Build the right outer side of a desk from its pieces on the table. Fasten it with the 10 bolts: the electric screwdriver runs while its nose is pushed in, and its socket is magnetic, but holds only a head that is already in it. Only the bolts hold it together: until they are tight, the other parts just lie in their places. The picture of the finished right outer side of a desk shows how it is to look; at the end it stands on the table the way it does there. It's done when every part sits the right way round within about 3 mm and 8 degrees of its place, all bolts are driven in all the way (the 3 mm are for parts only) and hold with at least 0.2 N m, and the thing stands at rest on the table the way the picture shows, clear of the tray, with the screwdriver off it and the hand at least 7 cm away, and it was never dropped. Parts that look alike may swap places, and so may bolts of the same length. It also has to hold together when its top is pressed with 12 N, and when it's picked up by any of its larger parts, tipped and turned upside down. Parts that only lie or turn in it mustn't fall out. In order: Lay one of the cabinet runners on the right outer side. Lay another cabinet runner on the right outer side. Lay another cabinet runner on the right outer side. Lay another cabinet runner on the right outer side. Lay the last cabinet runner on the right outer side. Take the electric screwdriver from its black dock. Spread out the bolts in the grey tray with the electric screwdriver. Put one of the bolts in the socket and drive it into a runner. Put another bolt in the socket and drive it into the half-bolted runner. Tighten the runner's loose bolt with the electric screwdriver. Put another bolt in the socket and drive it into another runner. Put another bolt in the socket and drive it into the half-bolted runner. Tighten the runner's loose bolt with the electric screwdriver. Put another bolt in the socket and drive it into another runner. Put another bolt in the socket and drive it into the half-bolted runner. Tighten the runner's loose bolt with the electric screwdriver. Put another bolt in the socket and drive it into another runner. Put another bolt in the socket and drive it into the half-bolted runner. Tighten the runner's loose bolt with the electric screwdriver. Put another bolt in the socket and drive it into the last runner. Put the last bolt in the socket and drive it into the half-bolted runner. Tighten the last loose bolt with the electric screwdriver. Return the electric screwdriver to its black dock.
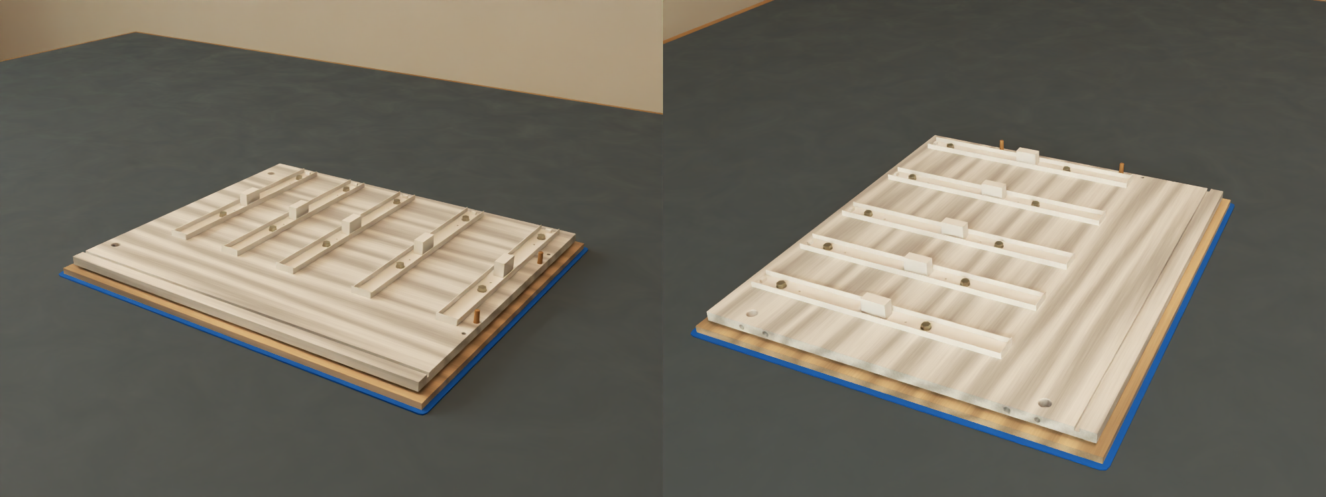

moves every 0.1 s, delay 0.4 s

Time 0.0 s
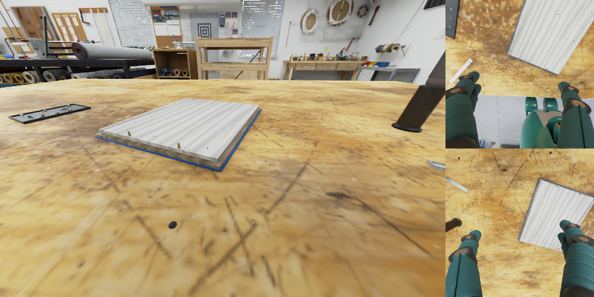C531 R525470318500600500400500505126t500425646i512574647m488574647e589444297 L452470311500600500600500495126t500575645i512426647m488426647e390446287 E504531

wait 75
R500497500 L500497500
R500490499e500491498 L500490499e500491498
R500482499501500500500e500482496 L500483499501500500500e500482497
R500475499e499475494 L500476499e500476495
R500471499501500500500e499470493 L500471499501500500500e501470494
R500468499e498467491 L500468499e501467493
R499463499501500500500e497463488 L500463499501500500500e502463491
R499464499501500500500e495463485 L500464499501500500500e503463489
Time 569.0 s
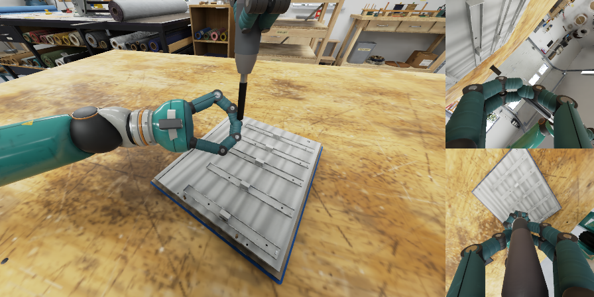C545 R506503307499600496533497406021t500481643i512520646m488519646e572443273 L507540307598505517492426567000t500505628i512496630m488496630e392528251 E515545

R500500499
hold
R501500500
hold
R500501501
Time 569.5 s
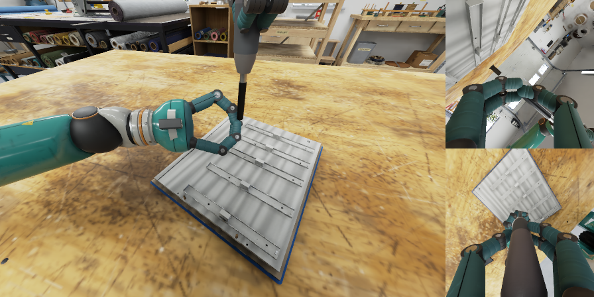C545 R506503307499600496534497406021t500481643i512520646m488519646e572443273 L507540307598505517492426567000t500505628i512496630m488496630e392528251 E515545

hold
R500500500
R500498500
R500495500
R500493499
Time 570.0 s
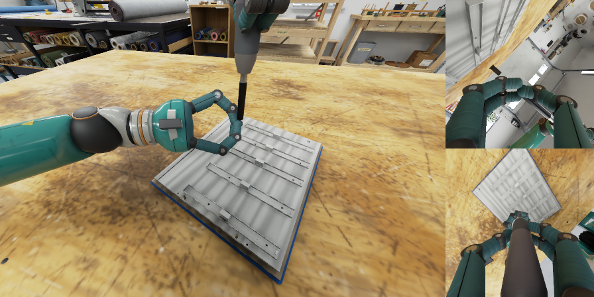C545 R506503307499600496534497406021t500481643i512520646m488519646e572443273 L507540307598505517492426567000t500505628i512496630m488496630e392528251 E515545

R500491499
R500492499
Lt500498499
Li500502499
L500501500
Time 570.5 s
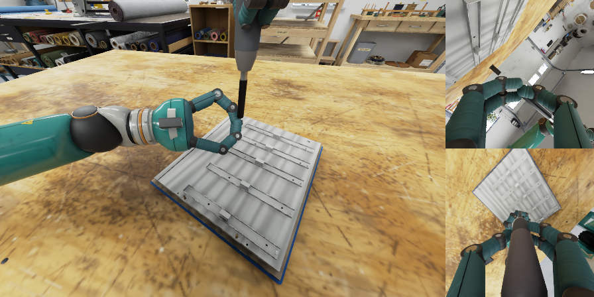C545 R506502307499600496534497406021t500481643i512520646m488519646e572442273 L507540307598505517492426567000t500505628i512496630m488496630e392528251 E515545

Lm500501500
hold
hold
hold
hold
hold
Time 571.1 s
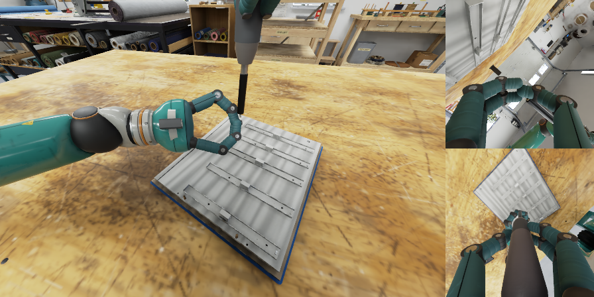C545 R506500307499600496534497406021t500481643i512520646m488519646e572441273 L507540307598505517492426567000t500505628i512496630m488497630e392528251 E515545

hold
hold
hold
hold
hold
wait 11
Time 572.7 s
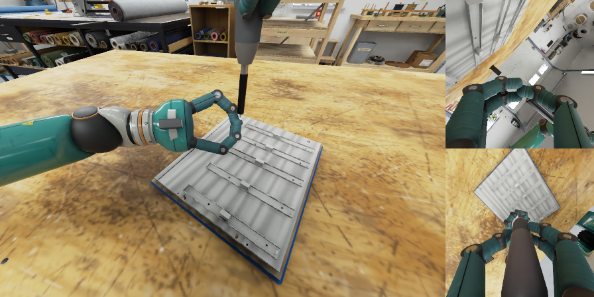C545 R506500307499600496534497406021t500481643i512520646m488519646e572441273 L507540307598505517492426567000t500505628i512496630m488497630e392528251 E515545

hold
hold
hold
hold
hold
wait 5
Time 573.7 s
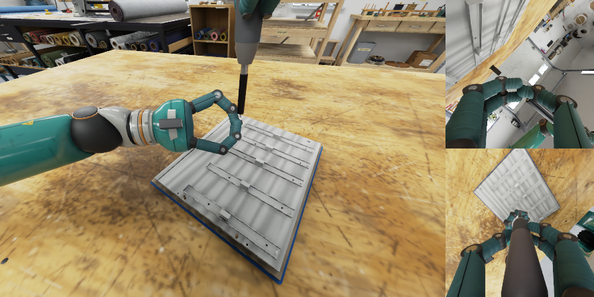C545 R506500307499600496534497406021t500481643i512520646m488519646e572441273 L507540307598505517492426567000t500505628i512496630m488497630e392528251 E515545

hold
hold
hold
hold
hold
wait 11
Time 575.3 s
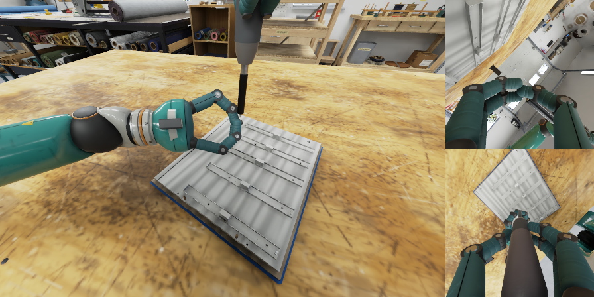C545 R506500307499600496534497406021t500481643i512520646m488519646e572441273 L507540307598505517492426567000t500505628i512496630m488497630e392528251 E515545

R500498500 L499500500
R500497500 L497500499
R502496501 L493500499t500499500i500502500
R506496502 L487501502502500503500t500498499
R512499503 L479502506505501508500t500499500
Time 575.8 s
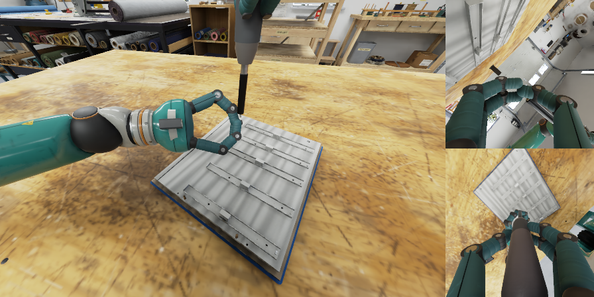C545 R506500307499600496534497406021t500481643i512520646m488519646e572441273 L507540307598505517492426567000t500505628i512496630m488497630e392528251 E515545

R525508505 L470504514509502514500t500498499i500502499
R537517508 L464507519512503520500t500499499
R544522510 L459509522514505523500
R544523510501500500500 L457508522515506524500
R544522508 L454508522515508525500t500498499
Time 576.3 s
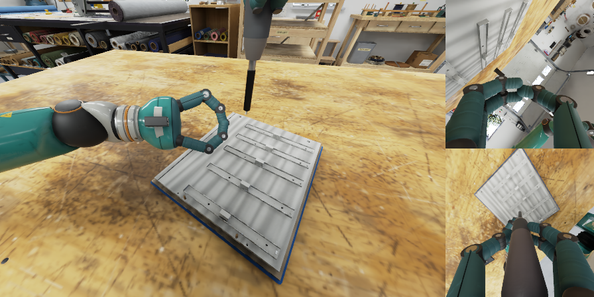C545 R510500308499600496534497406021t500481643i512520646m488519646e574441272 L500541309598512517499422563000t500505629i512496630m488497630e387525251 E515545

R544521507 L454507522514509526500e486452519
R544522508 L453507524513511525500t500500499i500500499m500499500
R541522508 L452507525511512525500t500504501i500496500m500495501
R532521505 L453508524510513525500t500506501i500494500m500493501
R521517503501500500500 L454506525510515525500m500494501
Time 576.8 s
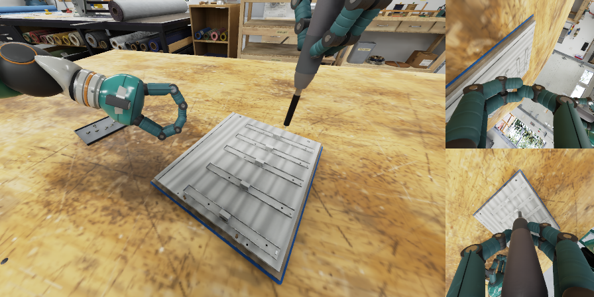C545 R533512313499600497533498406021t500481643i512520646m488519646e589448267 L477547320586549515541417539000t500505629i512496630m488498630e374501262 E515545

R510515502 L455507524508516524500
R503513501 L455509524507516524500t500502500i500498500m500497500
R499510500 L455511525506517524500
R499508499 L455512525504519524500
R500505499 L456512524502519524500t500501500
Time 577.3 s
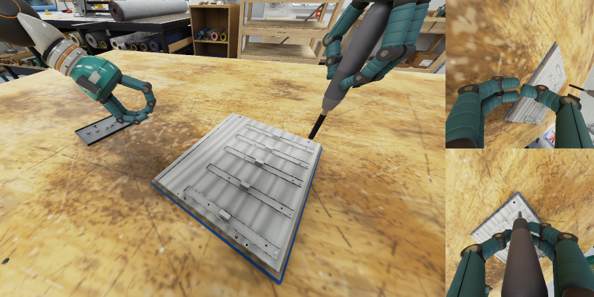C545 R550523316498600498533498406021t500481643i512520646m488519646e599454262 L451552333559580510580441509002t500510629i512491630m488491631e372485270 E515545

R500502500 L458512524501519523500
L462512522500517521500
L470512518500514517500
L481512511500510511500
L490512505500505506500
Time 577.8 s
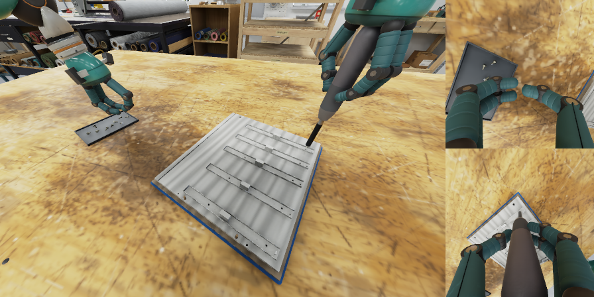C545 R550528316498600498533499406021t500481643i512520646m488519646e600457262 L426558346522598503595480475006t500512629i512490630m488489631e378482279 E515545

R500499499 L497511501
L501509499
R499500500 L501507499500500500500
L500504499
hold
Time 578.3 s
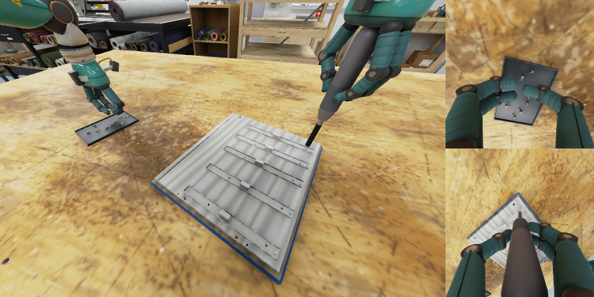C545 R550528316498600498533499406021t500481643i512520646m488519646e599457262 L413564352500600500590500457006t500512629i512489630m488489631e386484286 E515545

L500500500
hold
hold
hold
hold
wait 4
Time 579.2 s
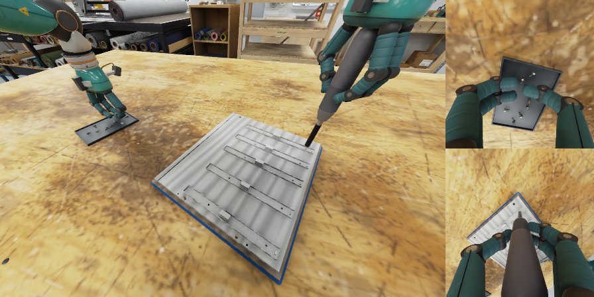C545 R550529316498600498533499406021t500481643i512520646m488519646e599457262 L414567352500600500590500457006t500512629i512489630m488489631e387485286 E515545

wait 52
R501500499
R500500499
R500501499
R499500500
R500500500
hold
R500500501
R500500500
R499500499
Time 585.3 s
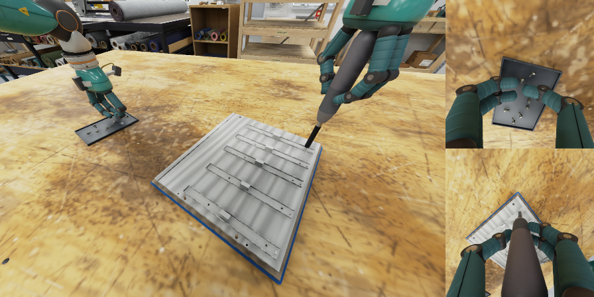C545 R550529316498600498533499406021t500481643i512520646m488519646e600458262 L414567352500600500590500457006t500512629i512489630m488489631e387485286 E515545

hold
R500500500
hold
hold
R500499500
R500500499
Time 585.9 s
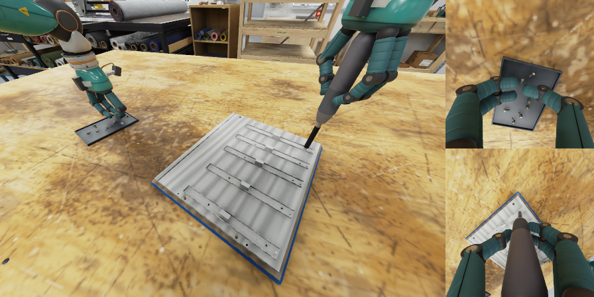C545 R550530316498600498533499406021t500481643i512520646m488519646e599458262 L414567352500600500590500457006t500512629i512489630m488489631e387485286 E515545

hold
R500499500
hold
hold
hold
hold
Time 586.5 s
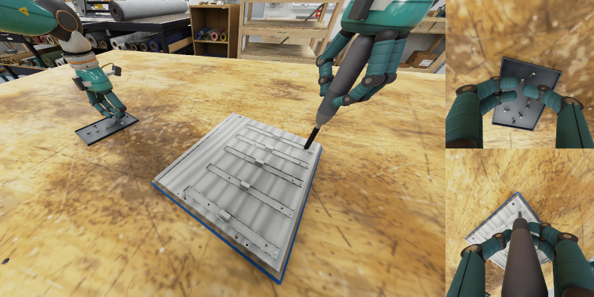C545 R550530316498600498533499406021t500481643i512520646m488519646e600458262 L414567352500600500590500457006t500512629i512489630m488489631e387485286 E515545

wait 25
Rm500483494
hold
hold
R501499500
R502499500
R501500500
hold
R499501499
R500501499
R500502499
hold
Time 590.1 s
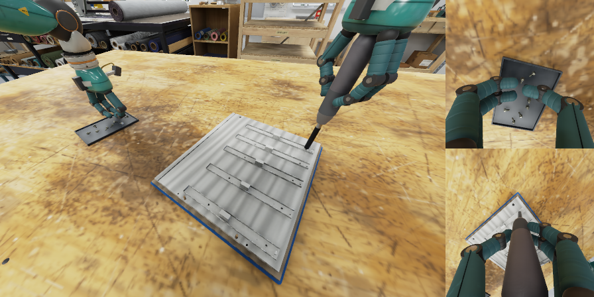C545 R550531316498600498533499406021t500481643i512520646m488519646e600458262 L414567352500600500590500457006t500512629i512489630m488489631e387485286 E515545

hold
hold
hold
hold
hold
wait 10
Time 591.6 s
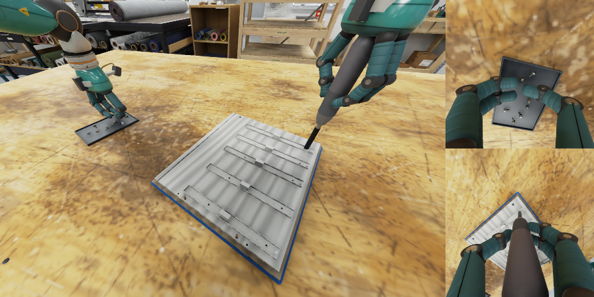C545 R550531316498600498533499406021t500481643i512520646m488519646e600459262 L414567352500600500590500457006t500512629i512489630m488489631e387485286 E515545

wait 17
Rt500523489
hold
hold
hold
hold
hold
hold
hold
hold
Rm500483493
hold
hold
hold
hold
R501501500
R501500500
hold
R500499501
hold
R500499500
hold
R500500499
R500501499
hold
R500502500
hold
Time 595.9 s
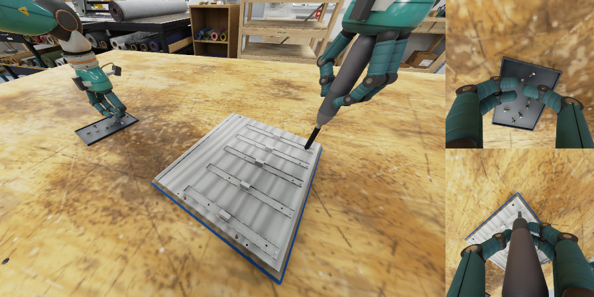C545 R550531316498600498533499406021t500481643i512520646m488519646e600458262 L414567352500600500590500457006t500512629i512489630m488489631e387485286 E515545

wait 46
R500503499
R501504499
R501505499
R500505499
R500505499
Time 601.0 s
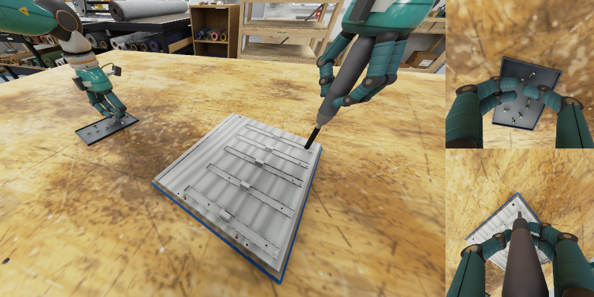C545 R550531316498600498533499406021t500481643i512520646m488519646e600459262 L414567352500600500590500457006t500512629i512489630m488489631e387485286 E515545

R501505499
hold
hold
hold
R499504499
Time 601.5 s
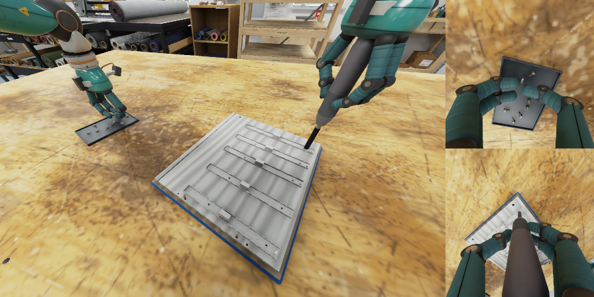C545 R550531316498600499533499406021t500481643i512520645m488519646e600459262 L414567352500600500590500457006t500512629i512489630m488489631e387485286 E515545

hold
hold
R500503500500500500500
hold
R500503501
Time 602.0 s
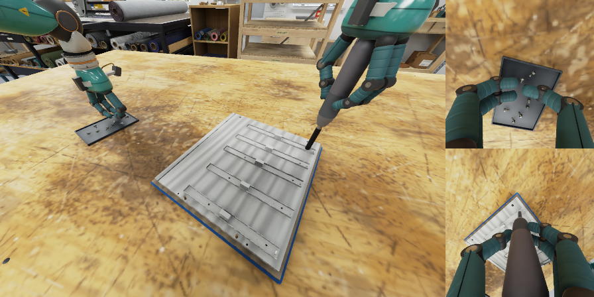C545 R550532316498600498533499406021t500482643i512520645m488519646e600459262 L414567352500600500590500457006t500512629i512489630m488489631e387485286 E515545

R500501501
R501500501
R501500501
R501500501
hold
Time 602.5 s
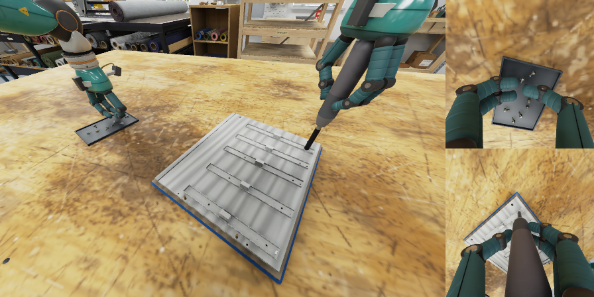C545 R550532316499600498534498406021t500482643i512520646m488519646e600459262 L414567352500600500590500457006t500512629i512489630m488489631e387485286 E515545

hold
hold
hold
hold
hold
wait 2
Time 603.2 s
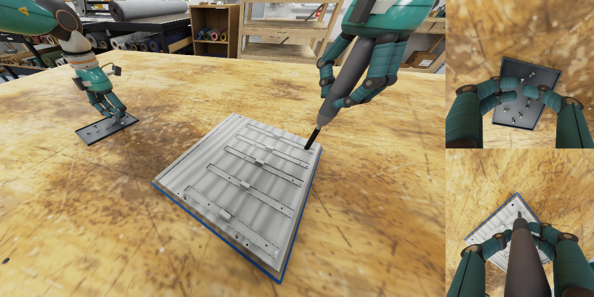C545 R550531316498600498534498406021t500482643i512520646m488519646e600459262 L414567352500600500590500457006t500512629i512489630m488489631e387485286 E515545

hold
hold
hold
hold
hold
hold
hold
hold
hold
hold
hold
Ri500479491
hold
R500501500
Rm500482493
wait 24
Rt500522490
hold
hold
hold
hold
hold
hold
hold
hold
hold
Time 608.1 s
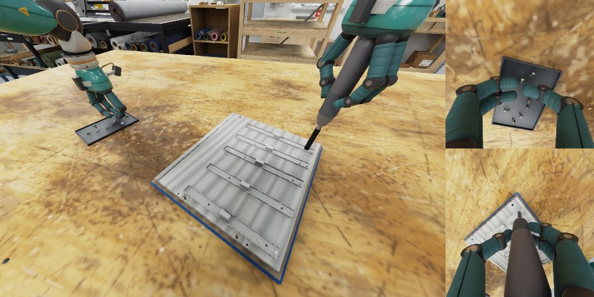C545 R550531316498600498534498406021t500482643i512520645m488519646e600459262 L414567352500600500590500457006t500512629i512489630m488489631e387485286 E515545

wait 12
R500499500 L501502500
R500495501e500494501 L502504499500501500500
R500485501 L502505499
R500470501 L500505500
R497460500 L500503500
R491459498 L500504498
R478461496 L500504499
R463464493
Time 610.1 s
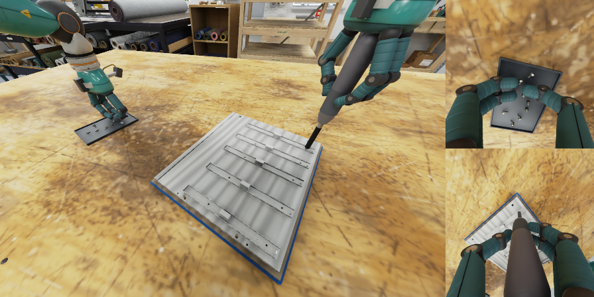C545 R551529316499600498534498406021t500482643i512520646m488519646e600457262 L414568352500600500590500457006t500512629i512489630m488489631e387486286 E515545

R453472492
R448480492
R446486490499500500500
R447487488
R450487487e465488511
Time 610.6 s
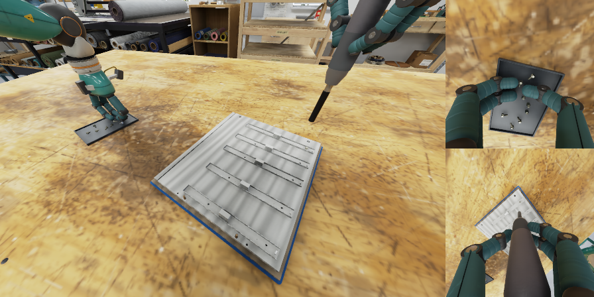C545 R542508314498600498534499406021t500482643i512520646m488519646e596446263 L414569352500600500590500457006t500512629i512489630m488489630e387486286 E515545

R454488488
R465491492500500500500
R480495496
R492497499 L500501499
R498498500
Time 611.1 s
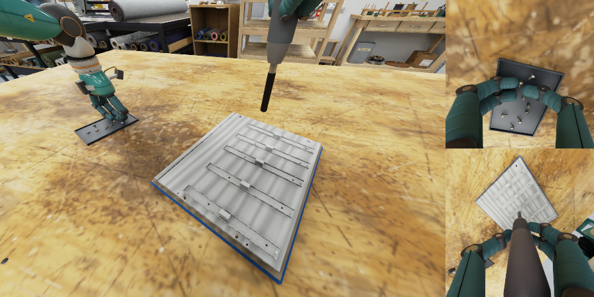C545 R514500308499600497534498406021t500482643i512520646m488519646e578441271 L414569352500600500590500457006t500512629i512489630m488489630e387486286 E515545

hold
hold
Lm500500501
hold
Lt500501501
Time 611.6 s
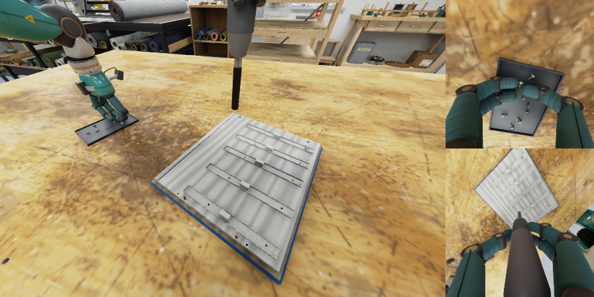C545 R504498306499600497534498406021t500482643i512520646m488519646e570439272 L414569352500600500590500457006t500512629i512490630m488489630e387486286 E515545

hold
Lm500499501
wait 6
Lt500501501
hold
hold
Lm500498501
hold
L500499499t500500501m500499501
Lt500495500i500504500m500505500
hold
Lt500495500i500504501m500506500
Lt500500499i500500501m500501499
Lt500498499i500502499m500502499
Lt500497498i500503498m500503498
hold
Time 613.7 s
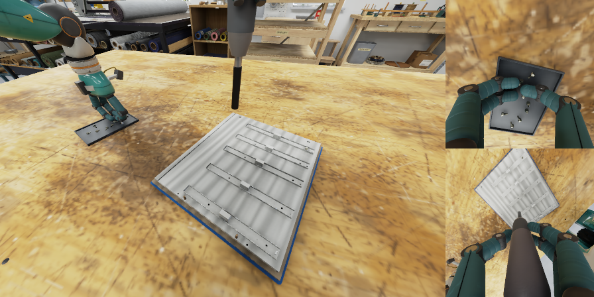C545 R504498306499600497534498406021t500482643i512520646m488519646e570439272 L414569351500600500590500457000t500509630i512492630m488492631e387486286 E515545

hold
hold
Lm500501500
hold
hold
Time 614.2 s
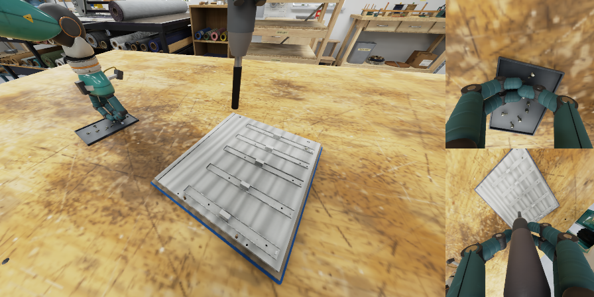C545 R504498306499600497534498406021t500482643i512520646m488519646e570439272 L414569351500600500590500457000t500506628i512495630m488496630e387486286 E515545

L500499500
L500498500
L500497500
L501497500
L501496500
L500495500
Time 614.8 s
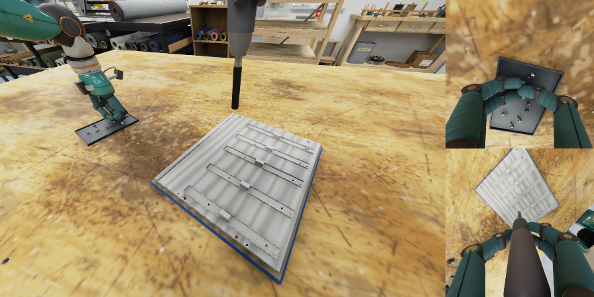C545 R504498306499600497534498406021t500482643i512520646m488519646e570439272 L414569351500600500590500457000t500506628i512495630m488496630e387486286 E515545

L500494500
L500493500
L500495501
hold
L500500500
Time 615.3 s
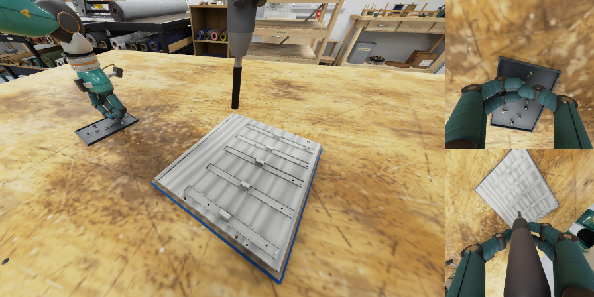C545 R504498306499600497534498406021t500482643i512520646m488519646e570439272 L414567351500600500590500457000t500506628i512495630m488496630e387485286 E515545

hold
hold
hold
hold
hold
hold
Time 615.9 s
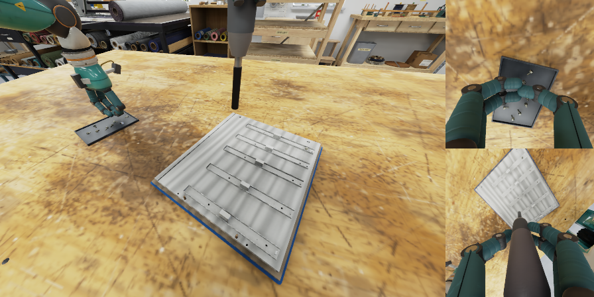C545 R504498306499600497534498406021t500482643i512520646m488519646e570439272 L414565352500600500590500457000t500506628i512495630m488496630e386484286 E515545

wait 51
L500497500
L500494500
L502490499500501499500
L506488498499502497500
L513489494498503493500
L521493489497504489500
L526495485496505487500
L529494484496505485500
L530495484496505485500
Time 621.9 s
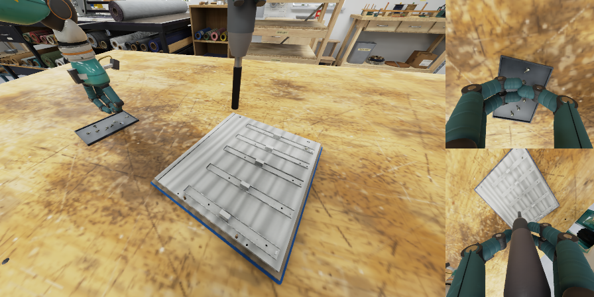C545 R504498306499600497534498406021t500482643i512520646m488519646e570439272 L415561351502600500589498455000t500506628i512495630m488496630e385482286 E515545

L530496483496506485500
L530496483497506484500
L529495484498505484500
L529496485498505484500
L530496485497505484500
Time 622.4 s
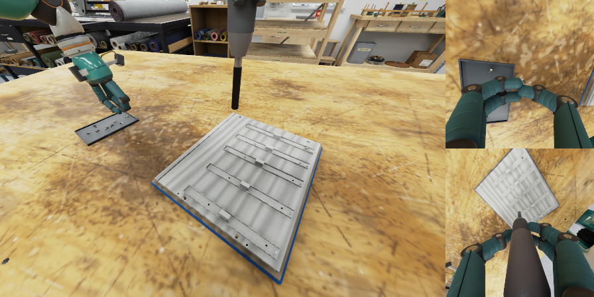C545 R504498306499600497534498406021t500482643i512520646m488519646e570439272 L430558344525597492582475449000t500506628i512495630m488496630e383484283 E515545

L531495484498505484500
L531495483498505484500
L530496484499504484500
L529497486499504484500
L529498486499504484500
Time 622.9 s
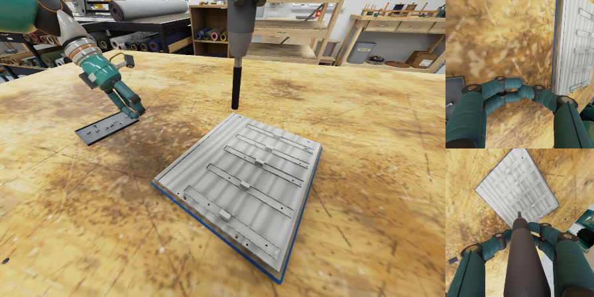C545 R504498306499600497534498406021t500482643i512520646m488519646e571439272 L446555335550585484566451443000t500506628i512495630m488496630e382489280 E515545

L529497485499504484500
L530497484500503484500
L530497484500503484500
L530497483500503484500
L530496483500503484500
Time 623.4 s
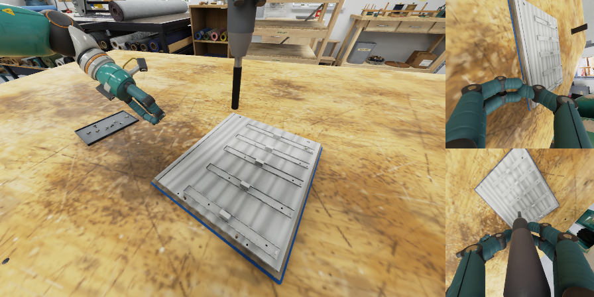C545 R504498306499600497534498406021t500482643i512520646m488519646e571439272 L463553327571566478543433440000t500505628i512495629m488496630e384498277 E515545

L530497482500502483500
L530497483500502483500
L530497484500502484500
L530496485500501484500
L529496484501501484500
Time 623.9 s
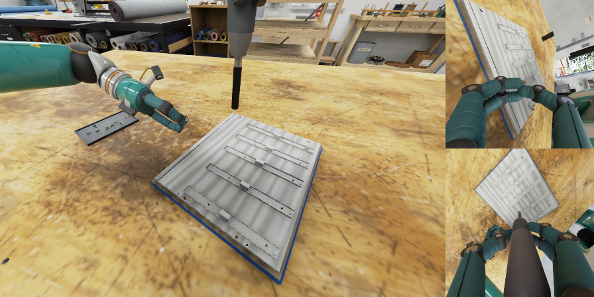C545 R504498306499600497534498406021t500482643i512520646m488519646e570439272 L480550318586543473519424438000t500505628i512495629m488496630e388509273 E515545

L528496485501500484500
L524496488500500487500e517516493
L519498490500500492500
L515499493501500496500
L512499496
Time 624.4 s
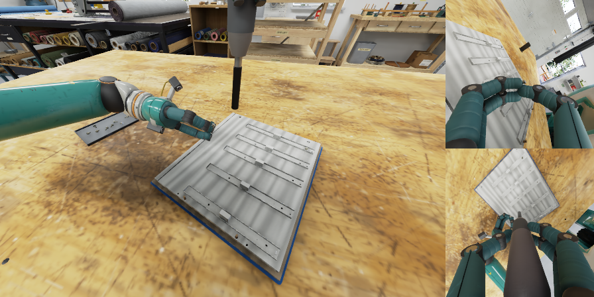C545 R504498306499600497534498406021t500482643i512520646m488519646e570439272 L496548310594516471493423437000t500505628i512495629m488496630e398522268 E515545

L508499498
L504500499
hold
L500500500
hold
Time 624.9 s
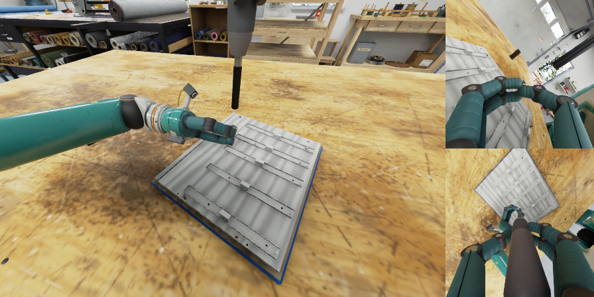C545 R504498306499600497534498406021t500482643i512520646m488519646e571439273 L506546305596503471483425436000t500505628i512495629m488496630e404528265 E515545

hold
hold
hold
hold
hold
hold
hold
hold
hold
hold
hold
hold
hold
hold
hold
hold
hold
hold
hold
hold
hold
hold
hold
hold
hold
hold
hold
hold
hold
hold
hold
Ri500478491
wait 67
Rt500522490
hold
hold
hold
hold
hold
R500501499500498499500
R501503499500495499500
R502508501500489499500
R504512502500484499500
R503514502500485499500
